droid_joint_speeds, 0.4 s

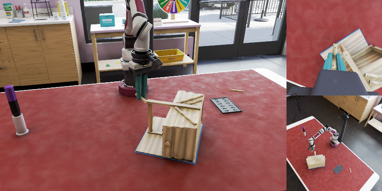R joints 3 34 83 -24 80 133, 439 -29 184, -6 -3 -100, -39 92 0, 10. Camera 1202 -152 570, -88 15 -45, 18 98 -2

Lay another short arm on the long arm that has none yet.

[-0.38, 0.36, -0.85, -0.18, 0.52, 0.24, 1.00]
